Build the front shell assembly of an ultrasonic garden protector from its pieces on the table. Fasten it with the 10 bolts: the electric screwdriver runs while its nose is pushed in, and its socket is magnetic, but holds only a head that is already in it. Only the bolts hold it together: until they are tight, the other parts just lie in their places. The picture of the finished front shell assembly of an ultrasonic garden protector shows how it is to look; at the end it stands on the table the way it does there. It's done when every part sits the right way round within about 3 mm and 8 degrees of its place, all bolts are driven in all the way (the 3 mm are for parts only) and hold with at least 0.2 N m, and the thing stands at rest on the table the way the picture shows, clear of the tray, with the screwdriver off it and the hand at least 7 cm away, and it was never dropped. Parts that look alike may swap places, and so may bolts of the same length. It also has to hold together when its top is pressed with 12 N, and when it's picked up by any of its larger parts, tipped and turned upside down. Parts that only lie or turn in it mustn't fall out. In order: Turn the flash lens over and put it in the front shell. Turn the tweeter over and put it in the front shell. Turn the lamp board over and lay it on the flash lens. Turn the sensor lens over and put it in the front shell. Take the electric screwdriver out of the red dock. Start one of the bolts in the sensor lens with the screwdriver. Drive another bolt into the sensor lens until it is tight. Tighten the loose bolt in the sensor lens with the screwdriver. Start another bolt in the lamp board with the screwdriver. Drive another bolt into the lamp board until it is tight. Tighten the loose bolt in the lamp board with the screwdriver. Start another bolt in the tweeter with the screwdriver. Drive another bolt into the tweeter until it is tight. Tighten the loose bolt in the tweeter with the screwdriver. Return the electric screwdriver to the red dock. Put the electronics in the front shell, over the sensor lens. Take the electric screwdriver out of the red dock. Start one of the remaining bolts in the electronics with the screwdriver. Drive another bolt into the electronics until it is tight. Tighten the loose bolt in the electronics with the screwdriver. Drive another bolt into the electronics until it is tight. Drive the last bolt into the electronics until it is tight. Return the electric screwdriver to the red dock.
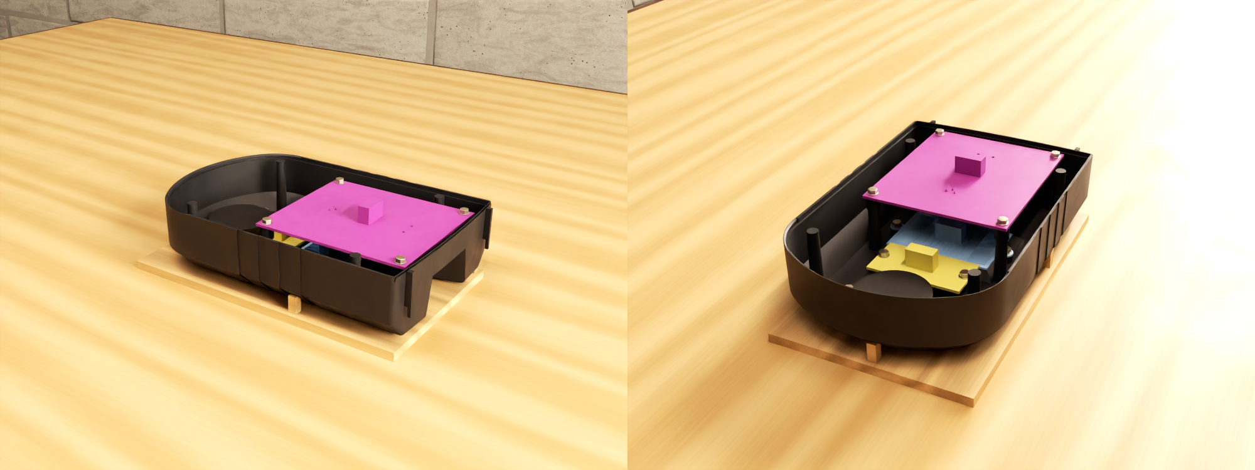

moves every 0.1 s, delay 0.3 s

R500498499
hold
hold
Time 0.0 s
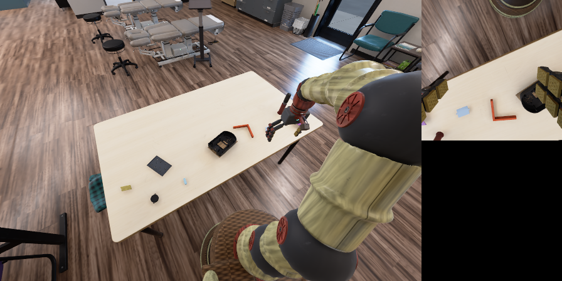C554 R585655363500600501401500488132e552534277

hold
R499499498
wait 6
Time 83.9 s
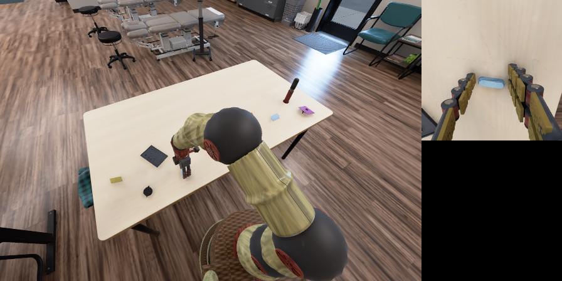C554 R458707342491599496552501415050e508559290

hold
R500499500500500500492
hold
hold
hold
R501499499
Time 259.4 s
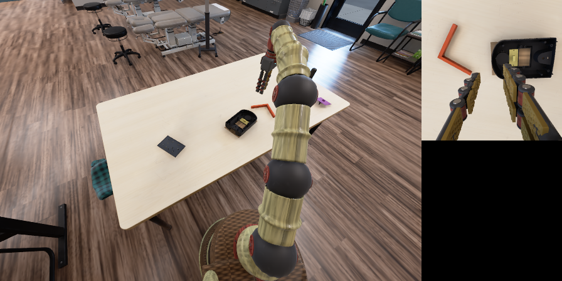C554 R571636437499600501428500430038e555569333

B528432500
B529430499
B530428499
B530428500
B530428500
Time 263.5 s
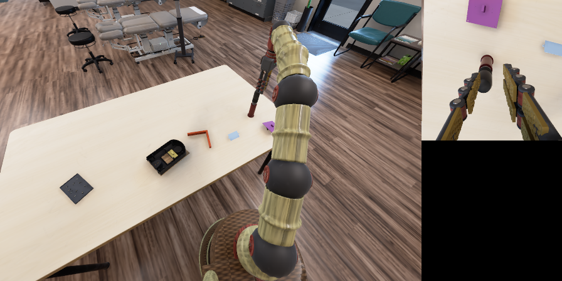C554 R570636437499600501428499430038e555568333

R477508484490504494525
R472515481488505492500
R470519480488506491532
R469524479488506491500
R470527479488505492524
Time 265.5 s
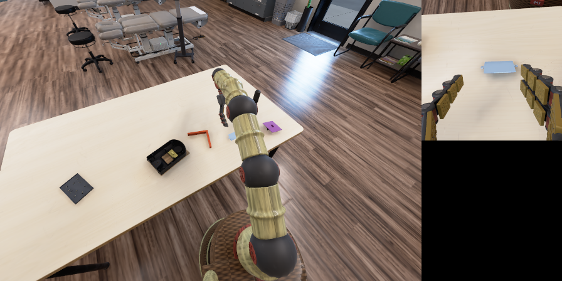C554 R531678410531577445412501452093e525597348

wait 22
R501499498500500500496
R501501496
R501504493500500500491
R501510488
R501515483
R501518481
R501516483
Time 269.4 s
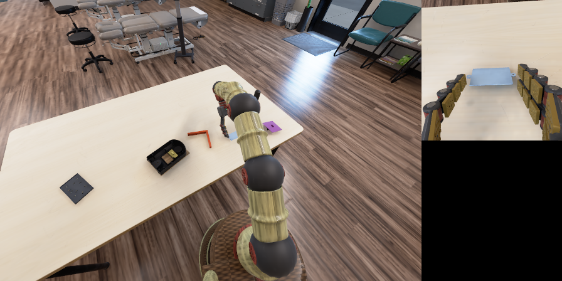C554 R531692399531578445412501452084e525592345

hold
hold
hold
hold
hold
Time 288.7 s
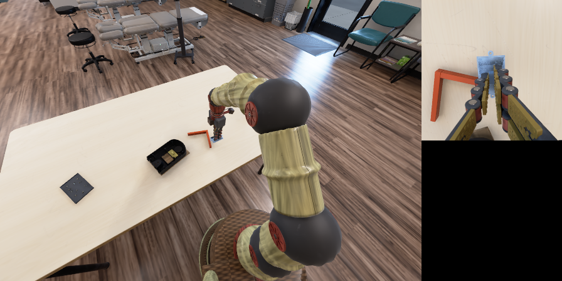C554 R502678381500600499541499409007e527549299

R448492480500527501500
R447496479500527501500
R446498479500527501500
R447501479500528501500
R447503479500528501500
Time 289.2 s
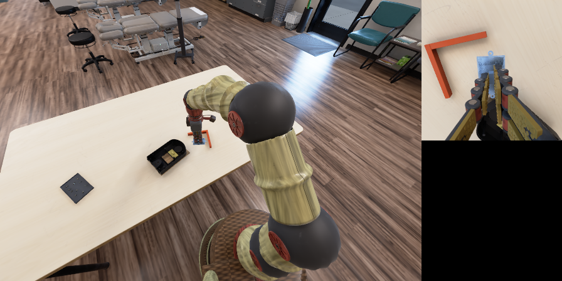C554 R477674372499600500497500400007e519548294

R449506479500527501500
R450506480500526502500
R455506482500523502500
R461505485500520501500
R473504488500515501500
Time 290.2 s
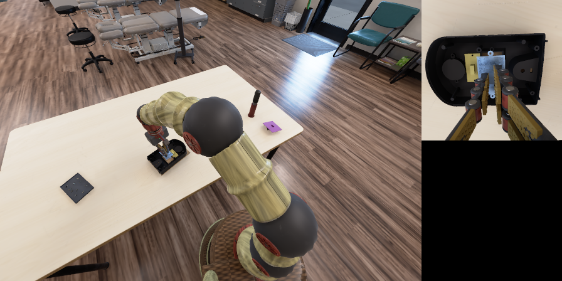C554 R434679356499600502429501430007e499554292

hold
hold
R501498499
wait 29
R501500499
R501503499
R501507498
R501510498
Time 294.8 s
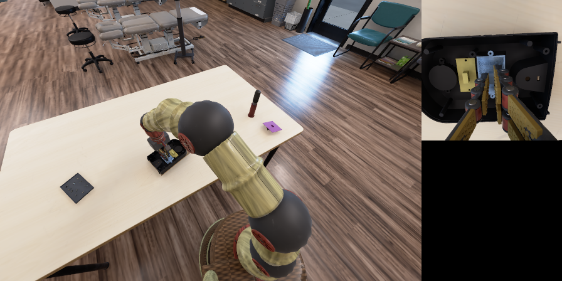C554 R434689356499600501429500430007e496558295

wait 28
R501499500
R501500500
R501501500
hold
R502500499
R502500499
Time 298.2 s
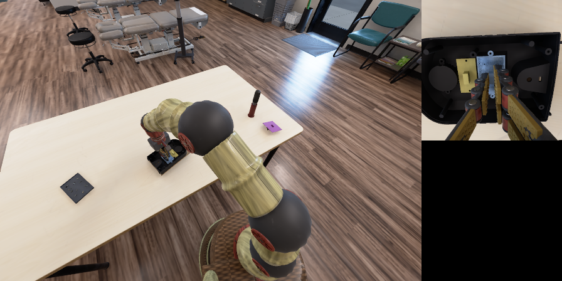C554 R434690356499600501429500430007e495559295

R502501499
R501498499
hold
hold
hold
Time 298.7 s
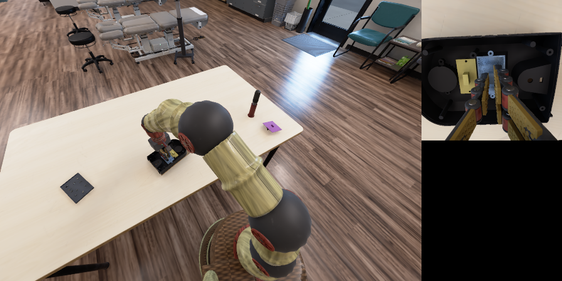C554 R434691357498600502429500430007e495559295

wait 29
R501498499500500500507
hold
hold
hold
hold
hold
hold
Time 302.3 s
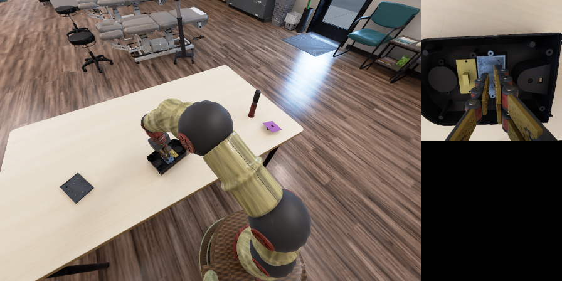C554 R434691356499600501429500430009e495559295

R501496499
R501492499500500500505
R501486500
R502481500500500500513
R502476500
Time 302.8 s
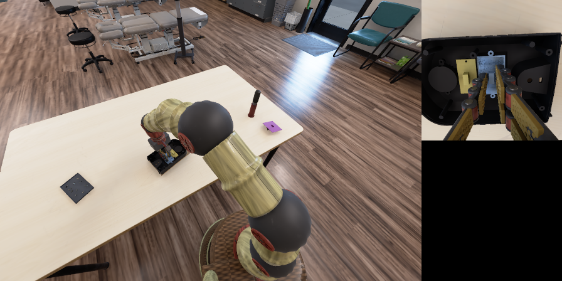C554 R434690356499600501429500430015e495559295

R501474499500500500513
R500478499
R501486499
hold
R501497500
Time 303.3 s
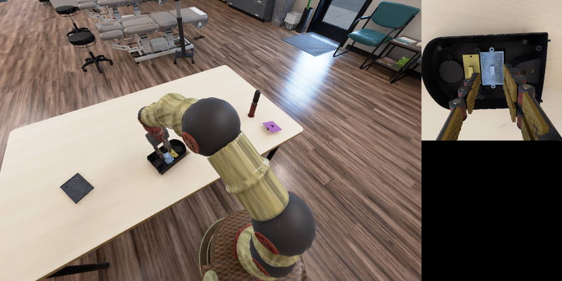C554 R434680357499600501429500430038e498555293

hold
hold
hold
hold
R501498499
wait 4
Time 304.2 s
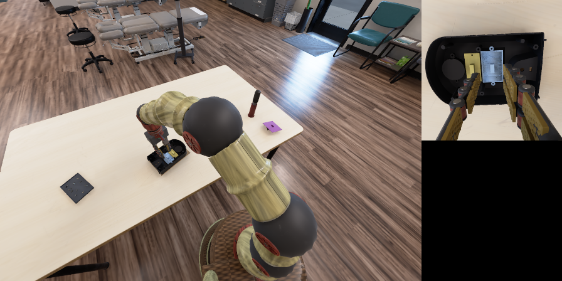C554 R434678357499600501429500430038e499554292

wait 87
R503497501
R506496503500499498503
R513493508501497496500
R520490514501495494507
R528486520502493491500
R535484524502492489510
R539483527502491487500
R542482530501490486500
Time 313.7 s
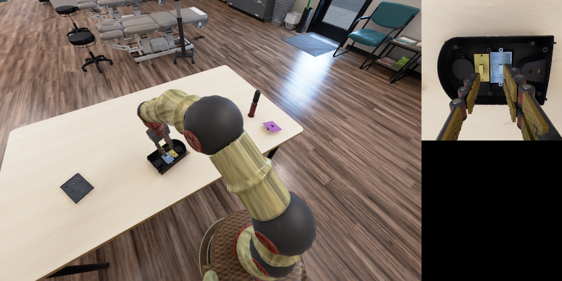C554 R439676360504600502431504427038e499554293

R543482531501490485503
R544483531501490484506
R544484531500490484500
R545484532500490484503
R545486532499490484500
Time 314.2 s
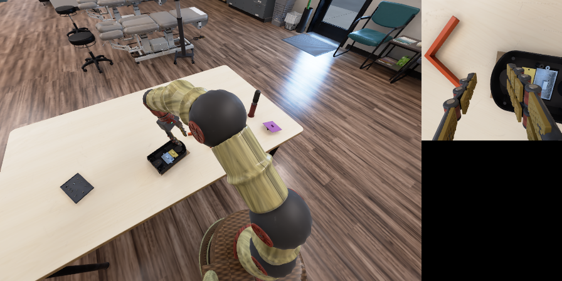C554 R458669374524597506446518418052e501554297

R545486533499490484503
R545487533498491483500
R545488533498491483503
R546490533498491482500
R548491534497491482500
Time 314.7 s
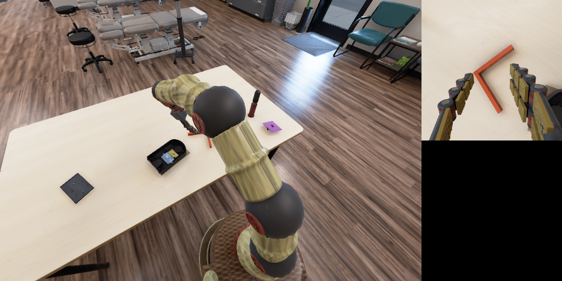C554 R480662390547588510468528410062e502557304

R549493535496491482503
R549494536496491482506
R548495535496492482500
R547497535495492482500
R548498535495493482500
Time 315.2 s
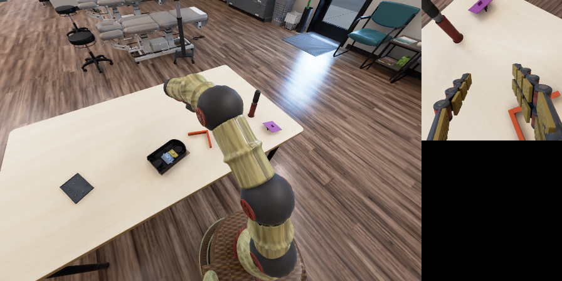C554 R504657407569571514490528405069e503564315

R548500535495493481500
R548500535494494481500
R547502535493494481500
R545502533494495483500
R542501528495496484500
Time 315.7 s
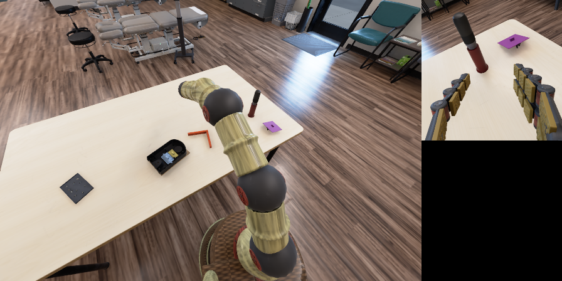C554 R528656425585549518509519402072e506575327

R533500522496497487500
R522500515497497491500
R512499508499498495500
R505498502
R502499499500499499500
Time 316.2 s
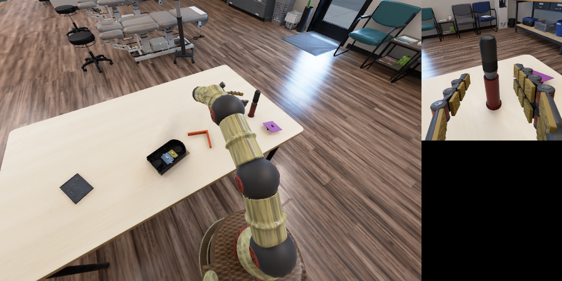C554 R549657440595526519519503402072e511589338

R501499499
hold
hold
hold
hold
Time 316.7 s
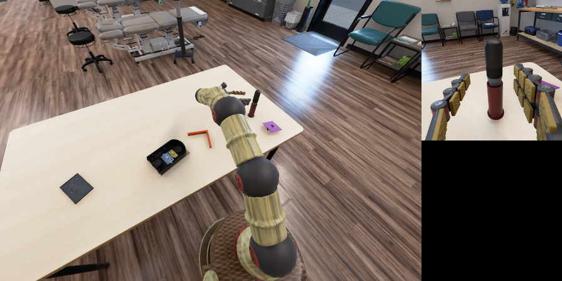C554 R552657443595522520521501402072e512591340

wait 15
R502498499500500500497
R504499499
R508500499500500500490
R513502499
R518503500500500501487
R522504501
R523504501
R523504501
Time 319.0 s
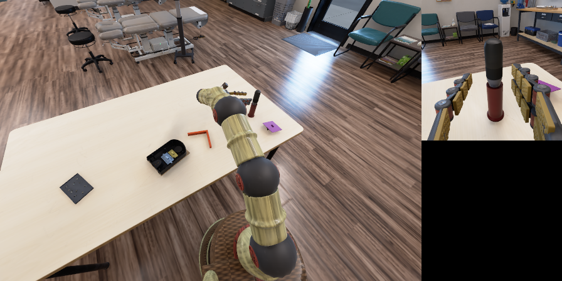C554 R554658443595522520521501402061e514591340

R521503502
R519502503
R516502502500500500503
R512501501
R507499500
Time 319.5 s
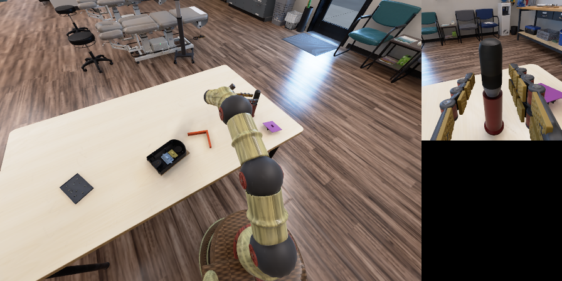C554 R565661444595523520521501402056e519591341

R504498500
R502498499500500500494
hold
R501498499500500500460
R501498499501500500460
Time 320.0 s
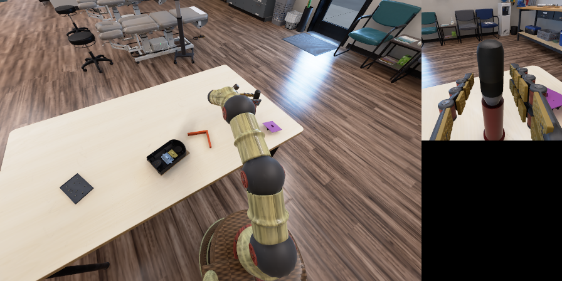C554 R570662445595523520521501402059e521592342

R501498499501500500460
R501499499500500500460
R501498499500500500460
R501498499500500500464
hold
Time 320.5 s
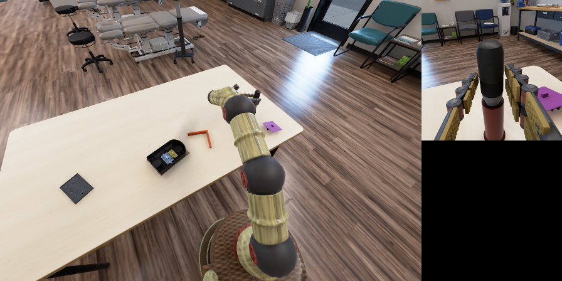C554 R570662445595522520521501402039e521592342

hold
hold
hold
hold
hold
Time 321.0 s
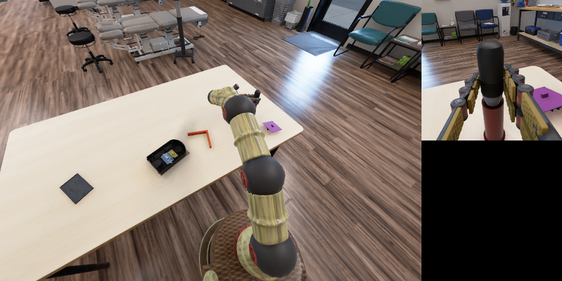C554 R570662445595522520521501402036e521592342

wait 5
R501495499
R502490499
R502483499
R501477498
R501473499
R501471499
R501468500
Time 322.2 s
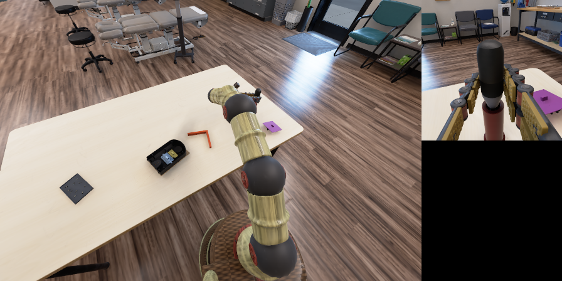C554 R570658445595522520521501402036e521590341

R501467499
R502465499
R502465499
R502468499
R502475498
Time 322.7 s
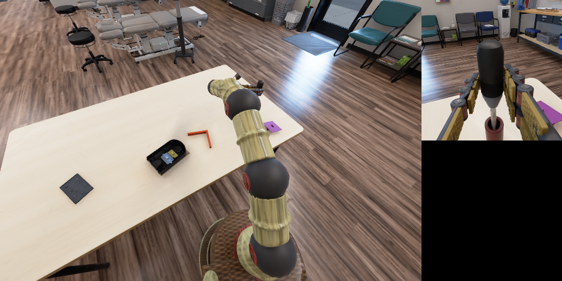C554 R570644445595522520521501402036e522583338

R502481498
R501488499
R501493499
hold
hold
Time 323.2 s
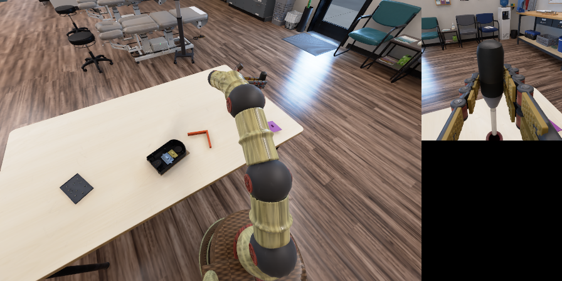C554 R570631445595522520521501402036e523577335

hold
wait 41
B498504500
B496510500
B493516500
B491522500
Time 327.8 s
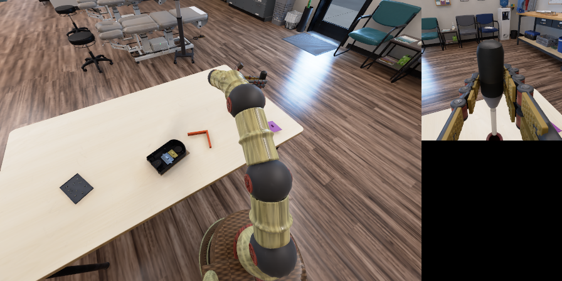C554 R570631445595522520521501402036e523576335

B488529500
B486535500
B483540500
B481545500
B479550500
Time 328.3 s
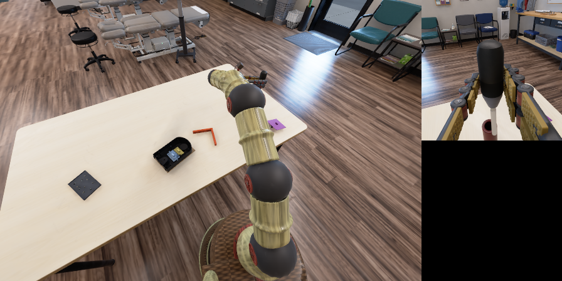C554 R570631445595523520521501402036e524576335

B478554500
B476558499
B475561499
B474563500
B473565500
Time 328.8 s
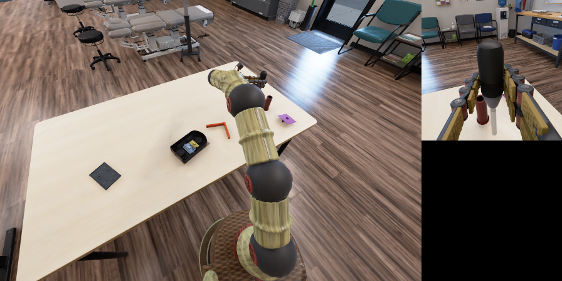C554 R570631445595522520521501402036e525576336

B473567500
B472568500
B472567500
B472566500
B473565500
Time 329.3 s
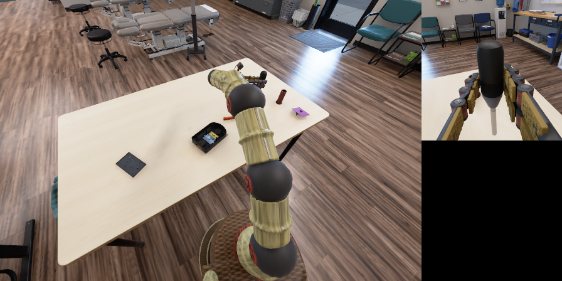C554 R570631445595522520521501402036e526576336

B474563500
B475561499
B476558499
B478554500
B480549500
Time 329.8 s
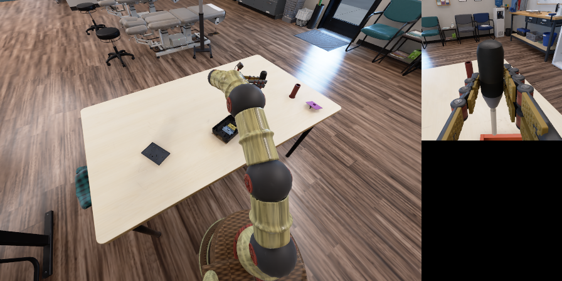C554 R570630445595522520521501402036e526576336

B482545500
B484540500
B486534500
B488528500
B491522500
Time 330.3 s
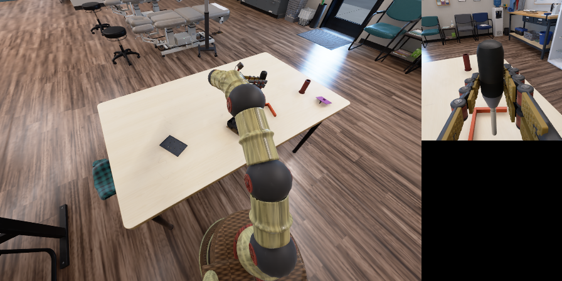C554 R571631445595522520521501402036e526577336

B493516500
B496509500
hold
hold
hold
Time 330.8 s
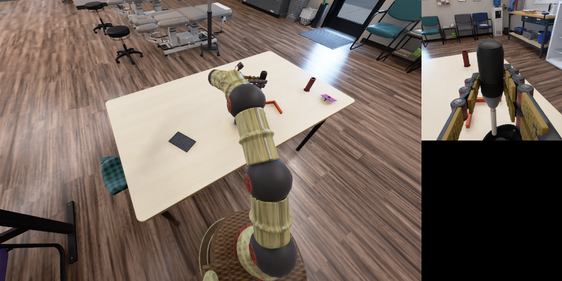C554 R571631445595522520521501402036e524576335

hold
hold
hold
hold
hold
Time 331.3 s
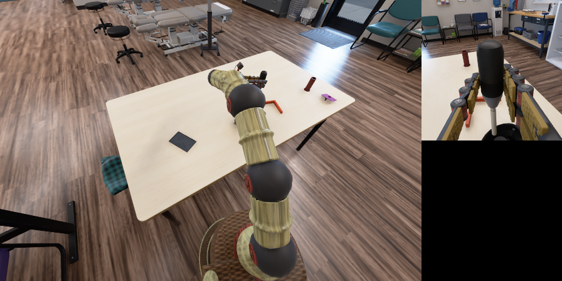C554 R570631445595522520521501402036e523576335

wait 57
R498498498
R494498496499499501500
R485498494498498503500
R476498491496498506500
R465498488495497508500
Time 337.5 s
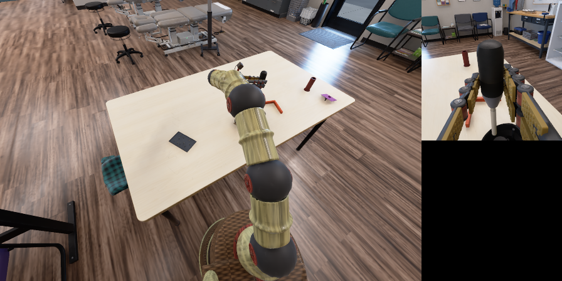C554 R570631445595522520521501402036e523576335

R458500486494496509500
R453501484493494510500
R451502483493494510500
R450503483493494510500
R449505483493494511500
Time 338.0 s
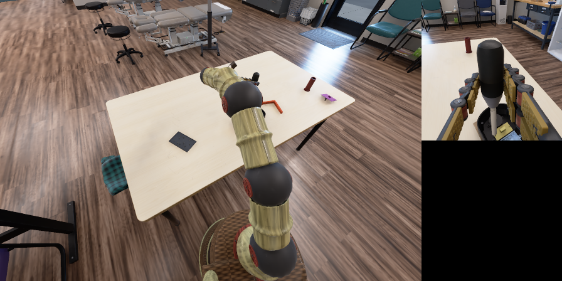C554 R556631441591533523526496403036e518571329

R449507483493493511500
R449508483493492510500
R449510482494492510500
R449512482494492511500
R450514483494492510500
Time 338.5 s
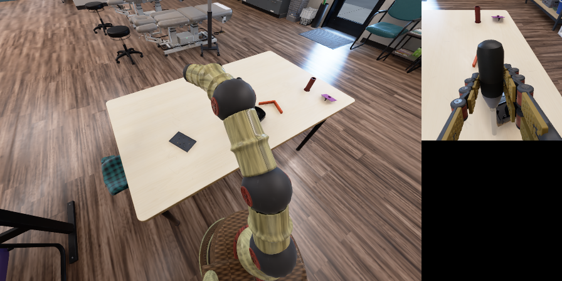C554 R530635433581552528538490408036e511564321

R450515484495491510500
R449518484495491510500
R449520484496491510500
R450521484496491510500
R452522484496490510500
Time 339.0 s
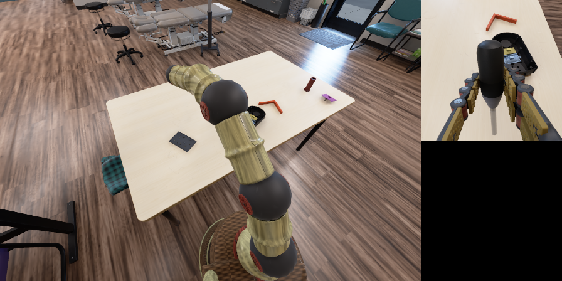C554 R504642425567567532552489415036e505560314

R454522484497490509500
R455522485497491509500
R456522485497491508500
R459522486498492508500
R466520488499493507500
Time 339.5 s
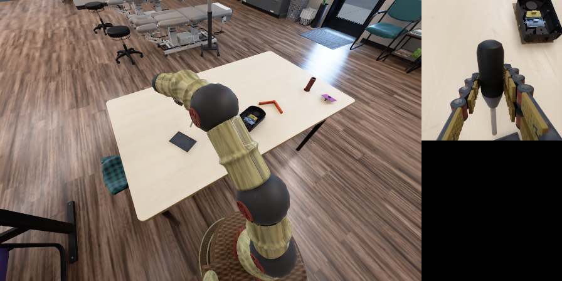C554 R479654418549579537567493426036e499560310

R474518491499494506500
R484512494
R493508497500498502500
R498502499
R501499499
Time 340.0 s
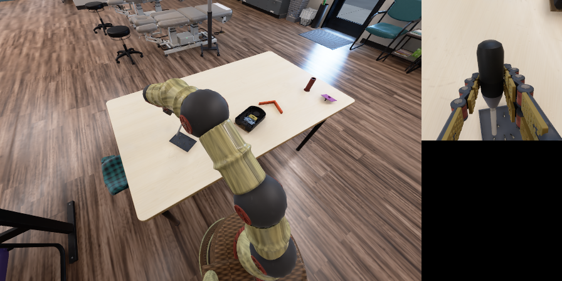C554 R459665412535585540576499435036e494562308

hold
hold
hold
hold
hold
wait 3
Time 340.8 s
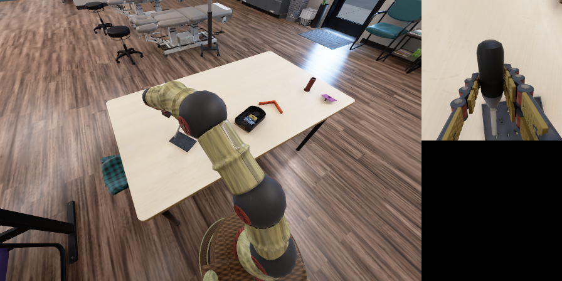C554 R457668411533585540577500437036e493562308

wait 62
R502498498500501500500
R503498497500502500500
R504499497500503500500
R505499496500504500500
R506499496499504501500
R506499497500505501500
R506499497500505500500
R506499497500504499500
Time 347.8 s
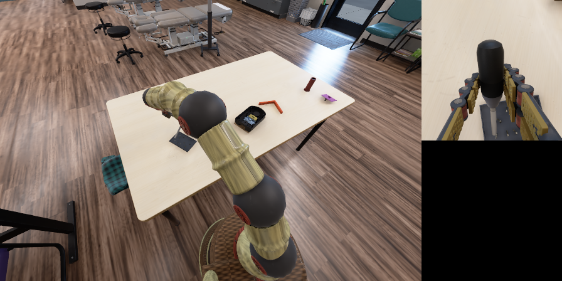C554 R458669410535586539574500433036e493563308

R506499496500504500500
R506499496500504500500
R505501496500504500500
R503501497
R501502498
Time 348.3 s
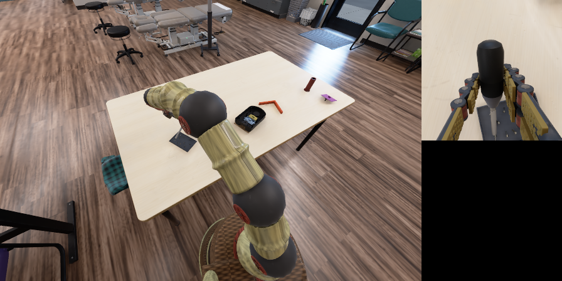C554 R461670409537586535569500427036e494563309

R501502498
R501502498
R501501499
R501500499
R501500499
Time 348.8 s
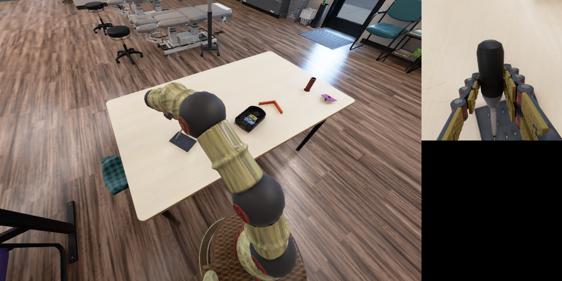C554 R462672408538586534567500426036e493564309

R501497499
hold
hold
hold
hold
